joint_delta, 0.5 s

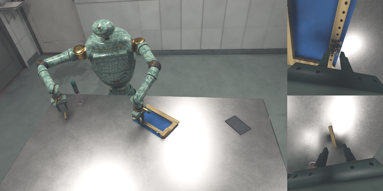R joints 84 80 -86 111 -126 93 -10, 433 -416 60, 1 1 -100, 25 -97 -1, 46. L joints 100 23 -110 63 -107 84 -120, 624 193 34, 0 2 -100, 71 -70 -2, 31. Torso joints 239. Base. Camera 1756 280 1282, -75 -3 -66, 6 99 -11

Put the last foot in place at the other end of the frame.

L536509500522505531494499 B500500500
